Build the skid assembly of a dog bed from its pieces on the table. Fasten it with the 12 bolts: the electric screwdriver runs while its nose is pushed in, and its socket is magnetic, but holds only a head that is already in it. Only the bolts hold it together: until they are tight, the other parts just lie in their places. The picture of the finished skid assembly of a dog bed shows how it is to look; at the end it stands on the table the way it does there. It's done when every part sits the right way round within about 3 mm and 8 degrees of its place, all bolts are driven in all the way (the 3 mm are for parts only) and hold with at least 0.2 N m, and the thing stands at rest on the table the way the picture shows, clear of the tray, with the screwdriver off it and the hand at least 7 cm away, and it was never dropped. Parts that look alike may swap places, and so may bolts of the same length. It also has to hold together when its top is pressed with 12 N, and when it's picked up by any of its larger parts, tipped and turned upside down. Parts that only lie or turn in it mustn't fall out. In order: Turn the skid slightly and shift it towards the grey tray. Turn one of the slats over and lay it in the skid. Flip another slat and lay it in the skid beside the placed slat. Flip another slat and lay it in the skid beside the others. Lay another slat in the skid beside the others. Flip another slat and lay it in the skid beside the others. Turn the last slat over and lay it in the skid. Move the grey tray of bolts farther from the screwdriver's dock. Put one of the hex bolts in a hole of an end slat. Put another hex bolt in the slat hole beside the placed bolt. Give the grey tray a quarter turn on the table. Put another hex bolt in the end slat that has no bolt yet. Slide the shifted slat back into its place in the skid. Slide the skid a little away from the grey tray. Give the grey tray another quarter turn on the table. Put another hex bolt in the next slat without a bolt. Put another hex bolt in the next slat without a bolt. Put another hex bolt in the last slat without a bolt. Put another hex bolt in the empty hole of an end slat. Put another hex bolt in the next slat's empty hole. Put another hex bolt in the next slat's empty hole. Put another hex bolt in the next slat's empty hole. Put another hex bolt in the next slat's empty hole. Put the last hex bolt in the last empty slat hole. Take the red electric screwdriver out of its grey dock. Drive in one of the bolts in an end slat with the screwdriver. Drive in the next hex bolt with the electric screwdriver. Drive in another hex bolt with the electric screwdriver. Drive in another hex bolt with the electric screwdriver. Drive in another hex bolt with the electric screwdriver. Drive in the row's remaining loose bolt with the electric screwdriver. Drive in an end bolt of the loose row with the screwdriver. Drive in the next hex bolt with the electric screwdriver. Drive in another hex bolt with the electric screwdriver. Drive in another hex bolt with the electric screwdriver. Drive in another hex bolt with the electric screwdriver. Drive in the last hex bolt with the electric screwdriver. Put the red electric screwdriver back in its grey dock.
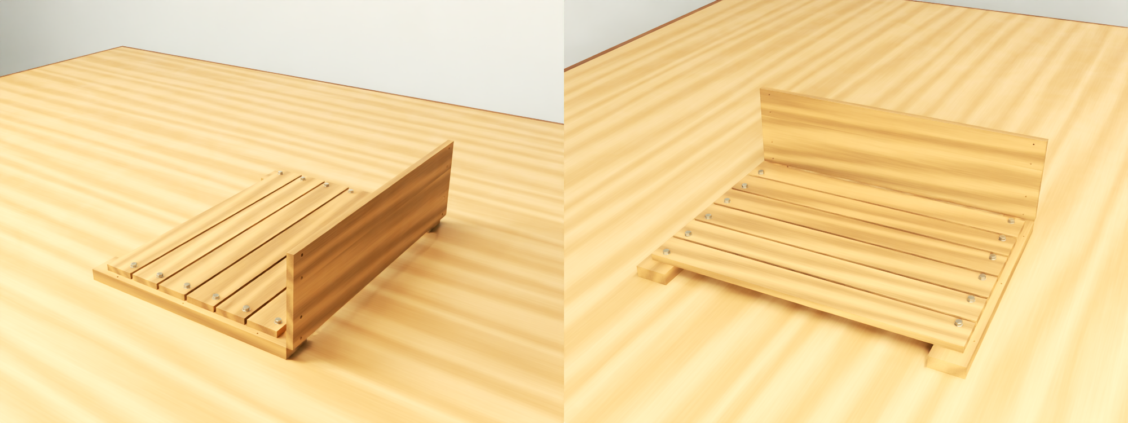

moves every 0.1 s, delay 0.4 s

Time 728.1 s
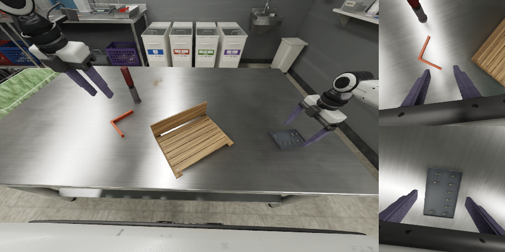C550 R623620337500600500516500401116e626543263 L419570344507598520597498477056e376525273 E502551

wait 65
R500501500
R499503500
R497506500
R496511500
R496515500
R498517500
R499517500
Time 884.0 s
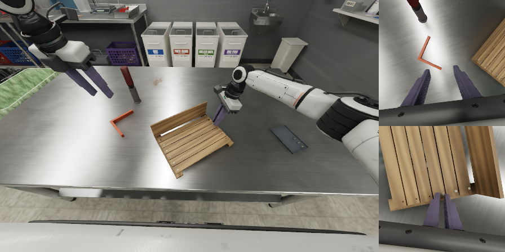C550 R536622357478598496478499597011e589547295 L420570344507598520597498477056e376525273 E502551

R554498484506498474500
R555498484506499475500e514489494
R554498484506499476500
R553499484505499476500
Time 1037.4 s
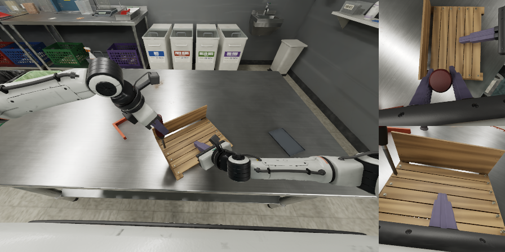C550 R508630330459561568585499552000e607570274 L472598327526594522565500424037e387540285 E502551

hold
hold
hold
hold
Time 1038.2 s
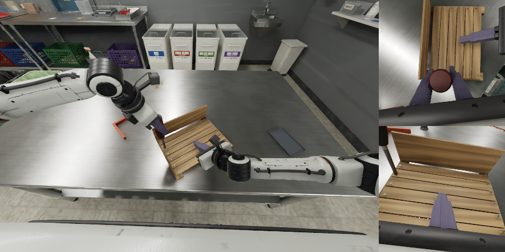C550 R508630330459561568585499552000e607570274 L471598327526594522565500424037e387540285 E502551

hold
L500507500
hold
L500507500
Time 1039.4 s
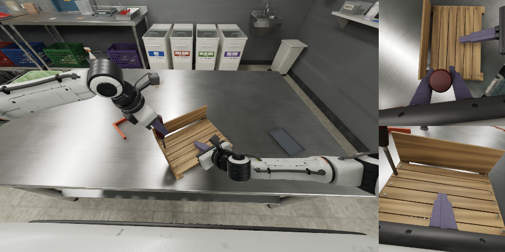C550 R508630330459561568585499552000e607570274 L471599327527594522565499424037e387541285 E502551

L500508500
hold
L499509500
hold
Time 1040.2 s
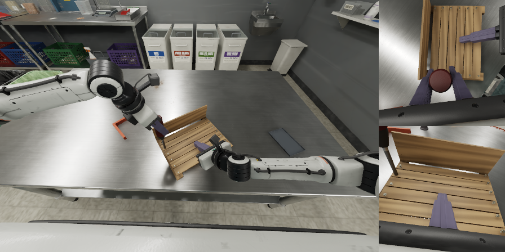C550 R508630330459561568585499552000e607570274 L471599327527594522565499424037e386541285 E502551

hold
hold
hold
hold
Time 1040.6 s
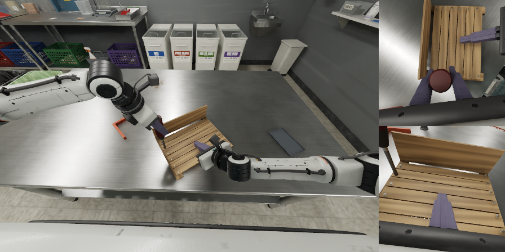C550 R508630330459561568585499552000e607570274 L471599327527594522565499424037e386541285 E502551

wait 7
L500506501
L500503501
L500497500
L500492500
L499487501
L498480504
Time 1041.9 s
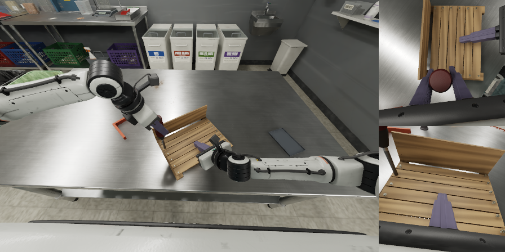C550 R508630329459561568585499552000e607570274 L471599327527594522565499424037e386541285 E502551

L494481510
L491485515
L491492516
L493497513
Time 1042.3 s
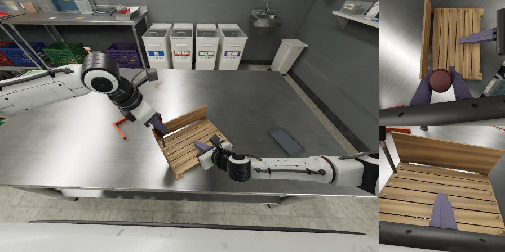C550 R508630329459561568585499552000e607570274 L471593327527594522565499424037e386539285 E502551

L496499507
hold
hold
hold
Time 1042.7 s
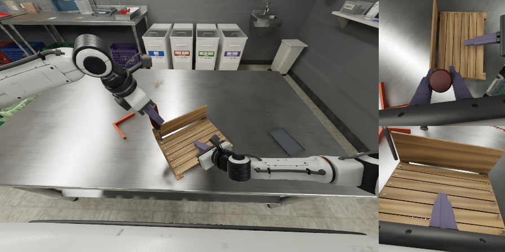C550 R508630329459561568585499552000e607570274 L467590333527594521565499424037e386537285 E502551

hold
hold
hold
hold
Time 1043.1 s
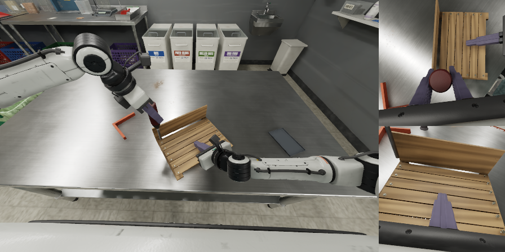C550 R508630329459561568585499552000e607570274 L467590334527594522565499424037e386537284 E502551

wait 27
L500500500
L500504500
L500509500
L500511500
L500512500e499502499
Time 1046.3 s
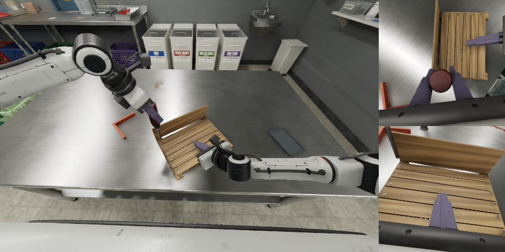C550 R508630329459561568585499552000e607570274 L467590334527594522565499424037e386537284 E502551

L500511500
L500508500
L500507500
L500508500
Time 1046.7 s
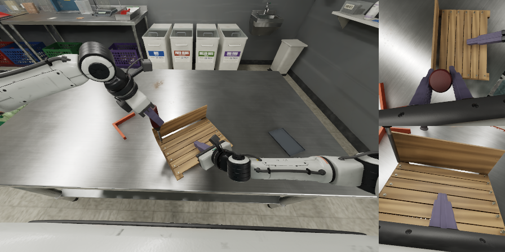C550 R508630329459561568585499552000e607570274 L467594334527594522565499424037e386539284 E502551

L500509500
L499509500
hold
hold
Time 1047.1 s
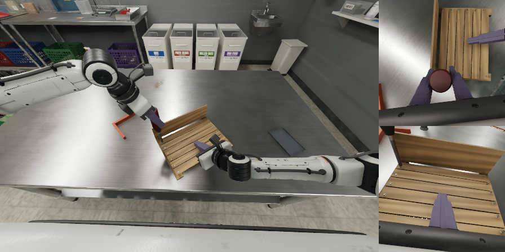C550 R508630330459561568585499552000e607570274 L467597334527594522565499424037e385539284 E502551

hold
hold
hold
hold
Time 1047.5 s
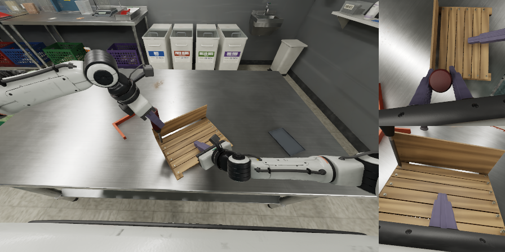C550 R508630330459561568585499552000e607570274 L467597334527594522565499424037e385540284 E502551

hold
hold
hold
L500506500
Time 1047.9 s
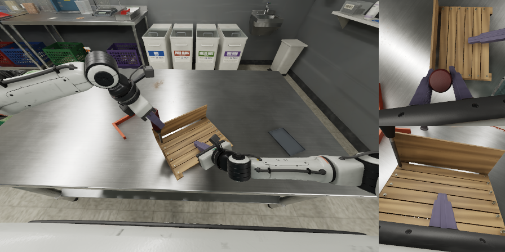C550 R508630330459561568585499552000e607570274 L467597334527594522565499424037e386540284 E502551

hold
L500506500
hold
L500507500
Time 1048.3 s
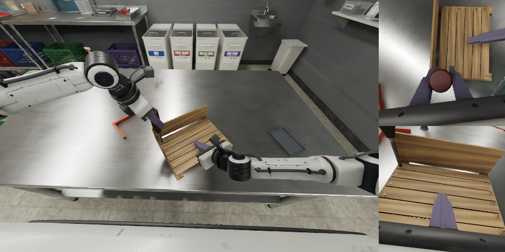C550 R508630330459561568585499552000e607570274 L467598334527594522565499424037e386540284 E502551

hold
L500507500
hold
L500508500
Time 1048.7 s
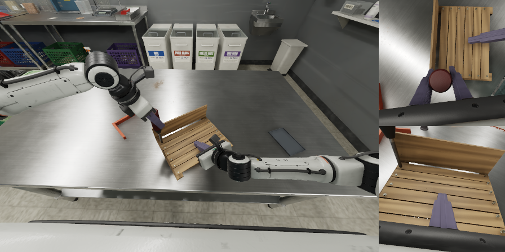C550 R508630330459561568585499552000e607570274 L467598334527594522565499424037e385540284 E502551

hold
hold
L499508500
hold
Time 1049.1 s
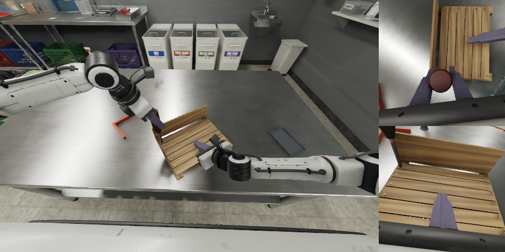C550 R508630330459561568585499552000e607570274 L467598334527594522565499424037e385540284 E502551

L500509500
hold
hold
hold
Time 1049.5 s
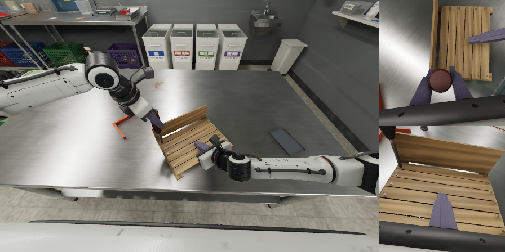C550 R508630330459561568585499552000e607570274 L467598334527594522565499424037e385540284 E502551

hold
hold
hold
hold
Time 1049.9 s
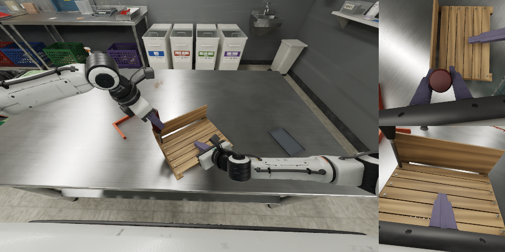C550 R508630330459561568585499552000e607570274 L467598334527594522565499424037e385540284 E502551

hold
hold
hold
hold
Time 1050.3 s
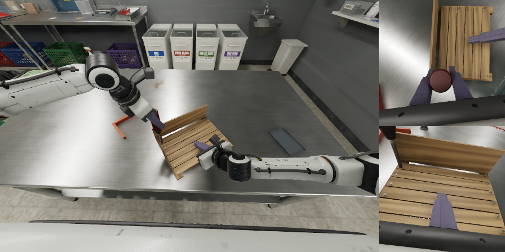C550 R508630330459561568585499552000e607570274 L467598334527594522565499424037e385540284 E502551

hold
hold
hold
hold
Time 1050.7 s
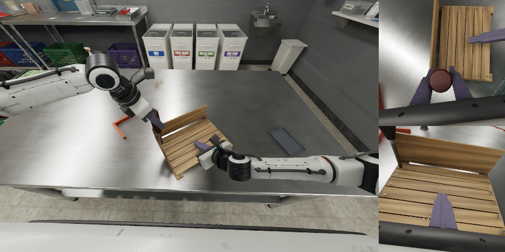C550 R508630330459561568585499552000e607570274 L467599334527594522566499425037e385540284 E502551

hold
hold
L500505500
L500502500
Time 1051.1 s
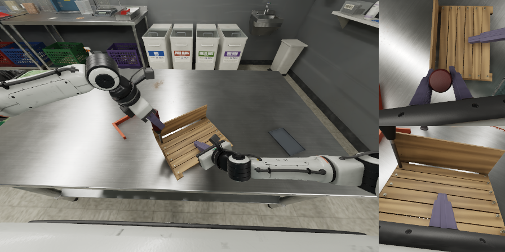C550 R508630330459561568585499552000e607570274 L467599334527594522565499424037e385540284 E502551

L500497500
L501494501
L503490503
L507485505
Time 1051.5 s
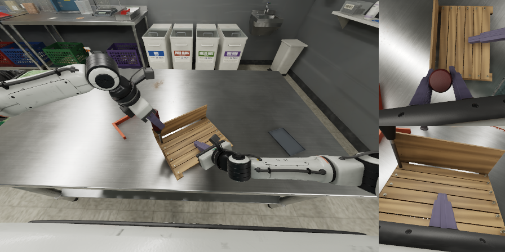C550 R508630330459561568585499552000e607570274 L467598334527594522565499424037e385540284 E502551

L512485508
L517487512
L522488516
L527490519
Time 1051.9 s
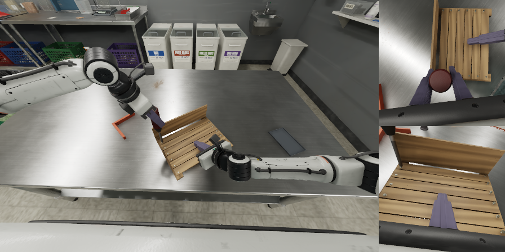C550 R508630329459561568585499552000e607569274 L469594335527594522565499424037e387539285 E502551

L531495522e531494521
Re499499500 L535498526
L537498527e539497519
L537498527
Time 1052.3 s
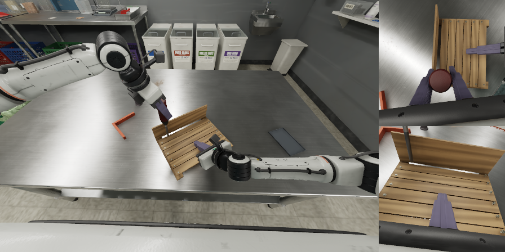C550 R508630329459561568585499552000e607570274 L478589341527594521565499424037e397537293 E502551

L537501527
L537499528
L538499527
L538498527
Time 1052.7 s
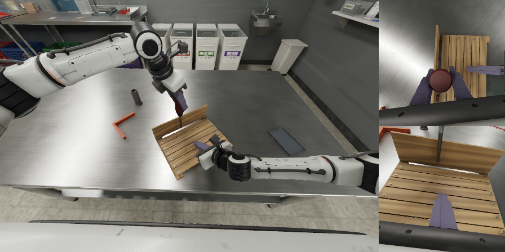C550 R508630329459561568585499552000e607569274 L494589353527594521565498424037e414535302 E502551

L537498527
L534499524
L525499518
L516499512
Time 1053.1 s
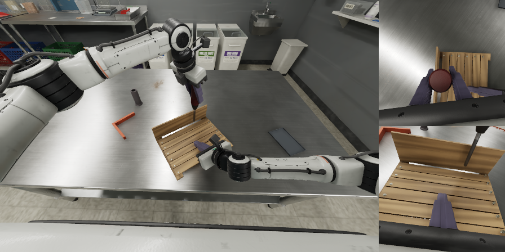C550 R508630329459561568585499552000e607569274 L511589365527594521565498424037e436534306 E502551

L507499507
hold
hold
hold
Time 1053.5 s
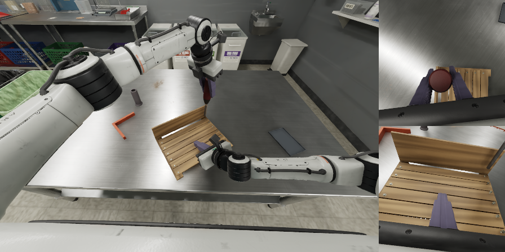C550 R508630329459561568585499552000e607569274 L522589373527594521565499424037e455533304 E502551

hold
hold
hold
hold
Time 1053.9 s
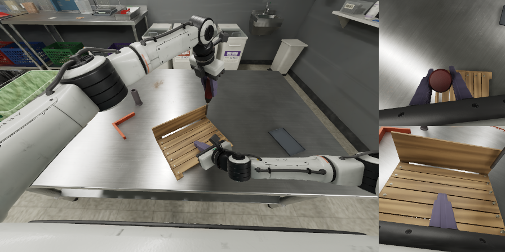C550 R508630329459561568585499552000e607569274 L523589373527594522565499424037e456532304 E502551

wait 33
L500502500
L500507499
L500511498
L500512499
L499511499e498503500
Re499499500 L499509500
L500508500e499502500
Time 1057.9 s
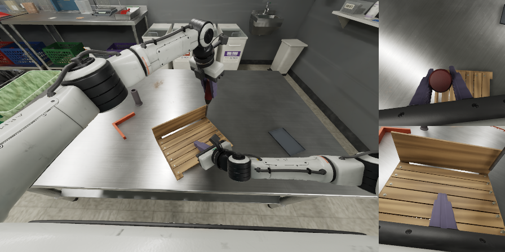C550 R508630329459561568585499552000e607569274 L523592373527594522565499424037e455534304 E502551

L500508500
L500507500
L500509499
L499508499
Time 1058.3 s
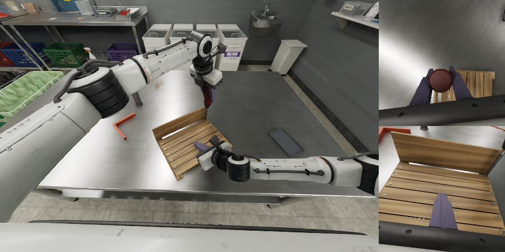C550 R508631329459561568585499552000e607570274 L523597373527594522565499424037e454537304 E502551

hold
L500506500
L500506500
hold
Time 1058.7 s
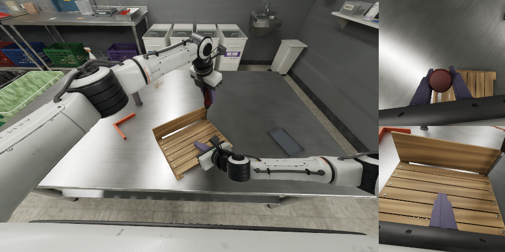C550 R508631330459561568585499552000e607570274 L523598373527594523565500424037e454538305 E502551

hold
hold
hold
hold
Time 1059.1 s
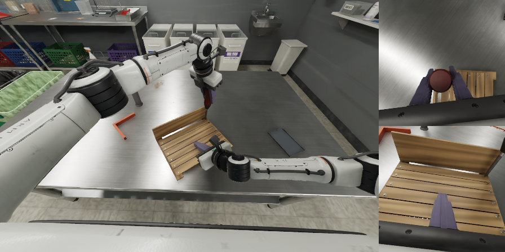C550 R508631330459561568585499552000e607570274 L523598373527594522565499424037e454538305 E502551

L500506500
hold
L500506500
hold
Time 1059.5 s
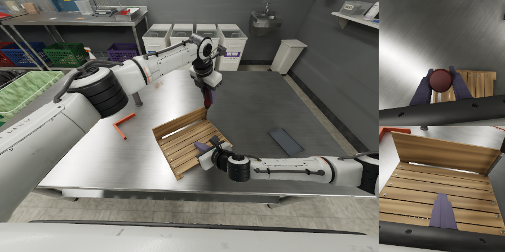C550 R508631330459561568585499552000e607570274 L523599373527594522565499424037e454538305 E502551

L500506500
L500507500
hold
hold
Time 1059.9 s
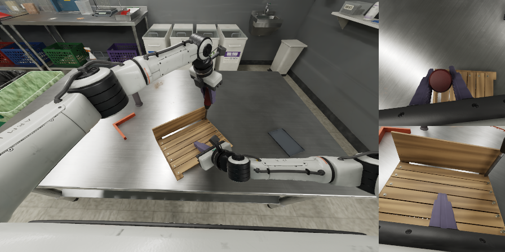C550 R508631330459561568585499552000e607570274 L523599373527594522565499424037e454538304 E502551

L500507500
hold
L500507500
hold
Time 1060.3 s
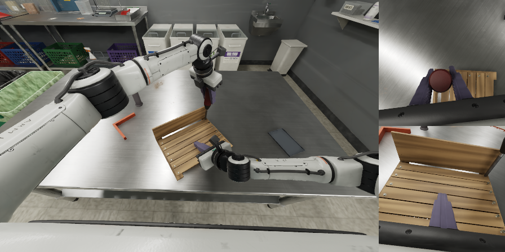C550 R508631330459561568585499552000e607570274 L523599373527594522565499424037e454538304 E502551

L500508500
hold
hold
L500508500
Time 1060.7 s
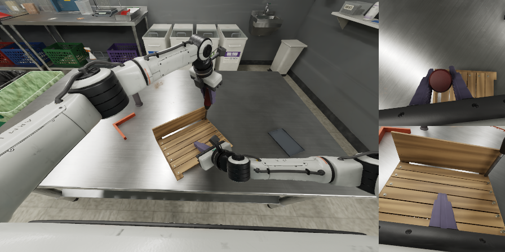C550 R508631330459561568585499552000e607570274 L523599373527594522565499424037e455538304 E502551

hold
hold
hold
hold
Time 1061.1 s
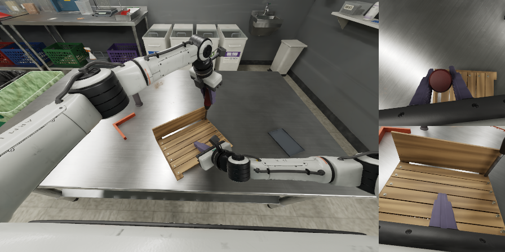C550 R508631330459561568585499552000e607570274 L523599373527594522565499424037e455538304 E502551

hold
hold
hold
hold
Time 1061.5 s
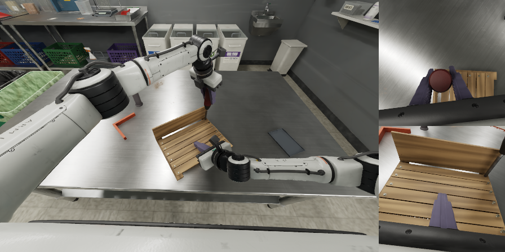C550 R508631330459561568585499552000e607570274 L523600373527594522565499424037e455538304 E502551

L500507500
hold
hold
hold
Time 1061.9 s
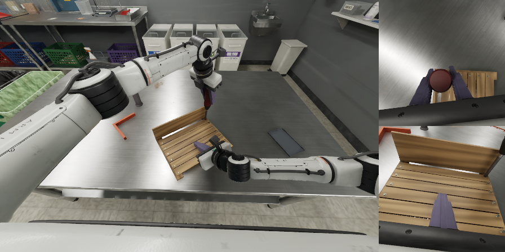C550 R508631330459561568585499552000e607570274 L523600373527594522566499425037e454538304 E502551

hold
hold
hold
hold
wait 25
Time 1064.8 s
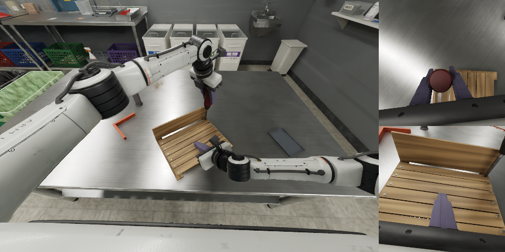C550 R508631330459561568585499552000e607570274 L523600373527594522565499424037e454538304 E502551

hold
hold
hold
hold
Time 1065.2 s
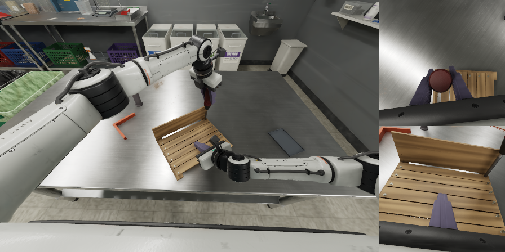C550 R508631330459561568585499552000e607570274 L523600373527594522565499424037e454538304 E502551

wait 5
L500505500
L500502500
L500497500
L500492499
L500487498
L501479497
L505481492
L509485486
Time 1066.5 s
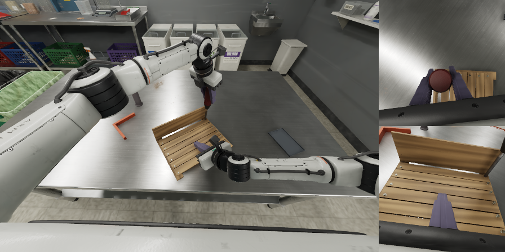C550 R507631329459561568585499552000e607570273 L523597372527594522565499424037e454538304 E502551

L509491486
L508496488
L504500493
L501500497
